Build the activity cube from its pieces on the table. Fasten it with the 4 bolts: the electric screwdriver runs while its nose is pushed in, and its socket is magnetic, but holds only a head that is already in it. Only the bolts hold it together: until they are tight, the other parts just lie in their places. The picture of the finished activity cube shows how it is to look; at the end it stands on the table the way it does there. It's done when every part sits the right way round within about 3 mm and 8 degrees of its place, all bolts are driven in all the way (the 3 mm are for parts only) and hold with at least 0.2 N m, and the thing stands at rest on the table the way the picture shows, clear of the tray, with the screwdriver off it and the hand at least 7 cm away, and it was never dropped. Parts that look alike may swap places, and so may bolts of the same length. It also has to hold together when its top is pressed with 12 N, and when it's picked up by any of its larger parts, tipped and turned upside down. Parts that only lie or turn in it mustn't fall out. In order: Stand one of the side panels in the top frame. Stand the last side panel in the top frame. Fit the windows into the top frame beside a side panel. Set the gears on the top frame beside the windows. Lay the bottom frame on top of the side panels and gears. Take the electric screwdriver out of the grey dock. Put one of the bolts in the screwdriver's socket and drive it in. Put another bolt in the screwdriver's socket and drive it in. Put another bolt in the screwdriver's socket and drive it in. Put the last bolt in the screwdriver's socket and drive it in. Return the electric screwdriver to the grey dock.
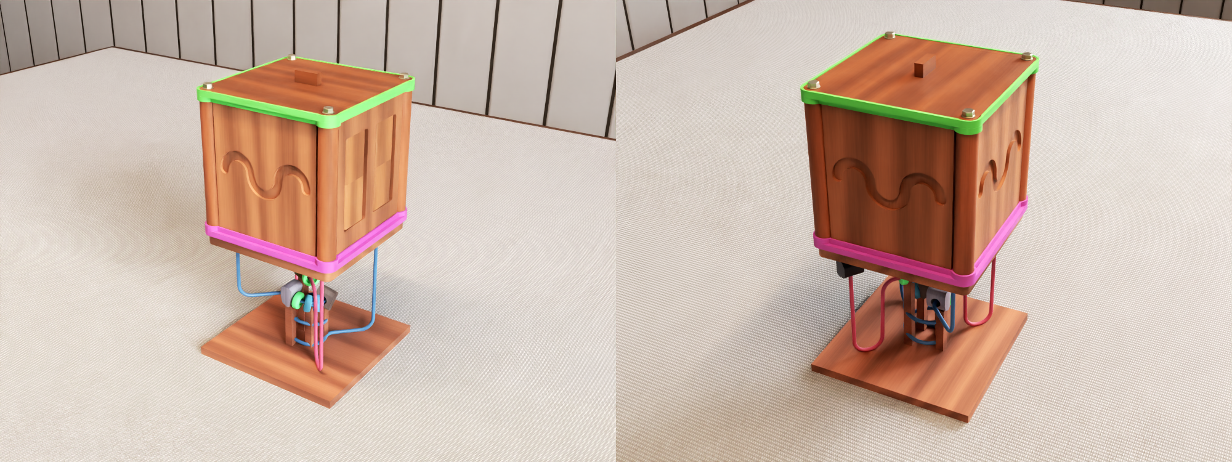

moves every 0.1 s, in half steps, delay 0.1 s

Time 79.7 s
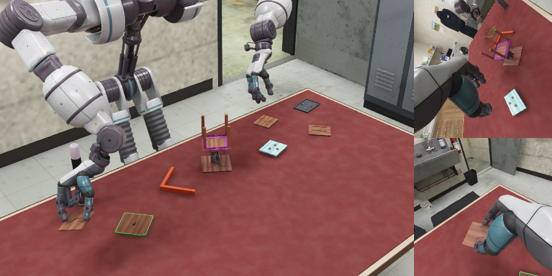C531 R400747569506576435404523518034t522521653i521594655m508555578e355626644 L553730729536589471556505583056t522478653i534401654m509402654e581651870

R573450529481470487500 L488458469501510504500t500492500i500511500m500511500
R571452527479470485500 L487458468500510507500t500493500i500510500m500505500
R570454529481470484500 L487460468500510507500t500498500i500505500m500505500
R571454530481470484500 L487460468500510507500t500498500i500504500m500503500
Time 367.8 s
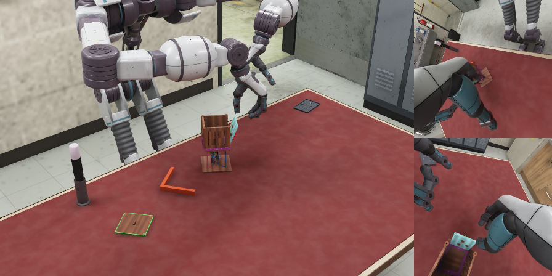C531 R531726687471595508596529500032t521532653i534584655m509584654e416660639 L543724731531591473594473520080t521512652i522378655m508446593e587657852

R510482473507510500500e494490499
R512482472506508498500
R511482470506508498500
R511484470506508498500
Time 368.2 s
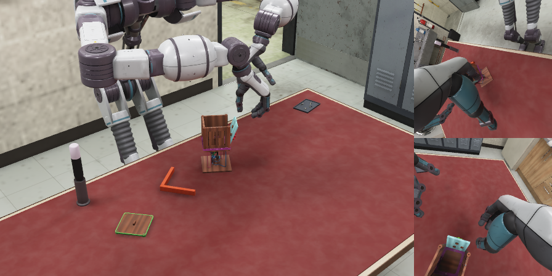C531 R533722681473595515596528495032t521532653i534584655m509584654e414659638 L543724731531591473594473520080t521512652i522378655m508446593e587657852

R511482470508510497500 Lt500496501i500499500
R511482467508510497500 L498494497t500493501i500503500
R509484469507508500500 L493486490
R511482470506508498500 L484478474502494503500t500495500i500503499
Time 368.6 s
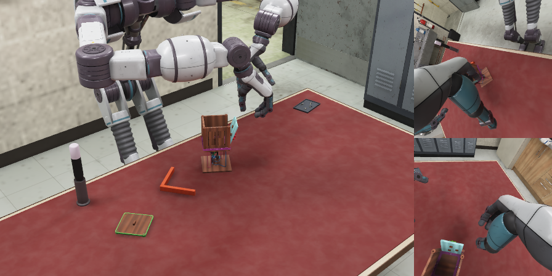C531 R535719675475595522596527490032t521532653i534584655m509584654e412659638 L543724731531591473594473520076t521508653i522378655m508446593e587657852

R512484472506508498500 L474474457504488509500t500499500i500499500
R511484470506508498500 L460472438508480514500t500490501i500509501m500500498
R509486469506508498500 L448474421510476517500t501479502i501521502m500501496e516486400
R509484469508510497500 L444478412510476520500t501472501i502528501
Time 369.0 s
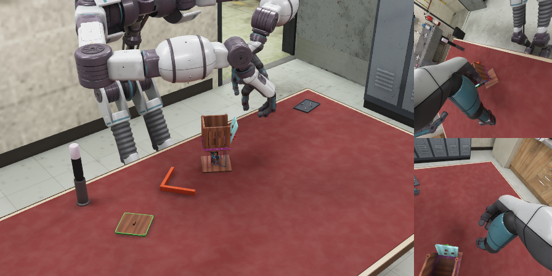C531 R538715670478594527595527486032t521532653i534584655m509584654e412659638 L537719723528594479594478527069t521503654i522382655m508446593e590656841

R509484469509510499500 L442482409508476519500t500507499i500492499m500500502
R509484469506508498500 L442488409508476519500i499482498e502492393
R509484471506508498500 L442492409507476517500
R511484470506508498500 L443496410507476517500
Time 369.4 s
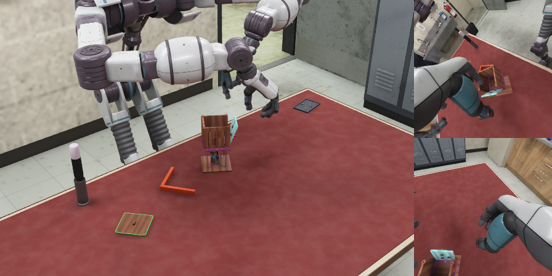C531 R540712663481592534595527481032t521532653i534584655m509584654e411660638 L524715705518598491590487542057t522495655i522388656m508446592e591653817

R511484470506510498500e500494500 L441502412507478517500e487504403
R511486470506510498500 L443506410507478517500
R509484469506508498500 L443508410507476517500
R508486470509508499500 L441514412506476518500e477512413
